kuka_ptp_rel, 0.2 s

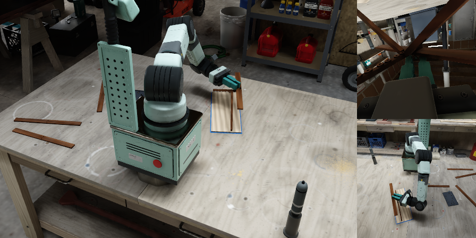R joints -19 79 -12 70 -50 93 -32, 487 -120 140, -32 -94 -12, 95 -32 1, 13. Camera -927 -554 1003, 72 37 -58, 45 -89 -1

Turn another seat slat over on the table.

PTP_REL {A1 -0.24, A2 -1.54, A3 -0.02, A4 0.97, A5 0.40, A6 0.39, A7 0.05}
GRIP(21.1)
